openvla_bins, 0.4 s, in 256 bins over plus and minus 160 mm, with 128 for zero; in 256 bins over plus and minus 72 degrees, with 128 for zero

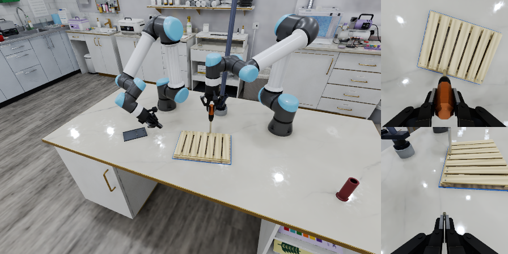R -200 -11 1238, 69 52 50, -1 70 -72, 2. L 121 -111 1127, 3 80 59, -99 10 -8, 29. Camera 805, -3 -80 -60

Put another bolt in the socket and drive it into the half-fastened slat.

150 122 125 118 127 112 0 128 128 128 128 128 128 30
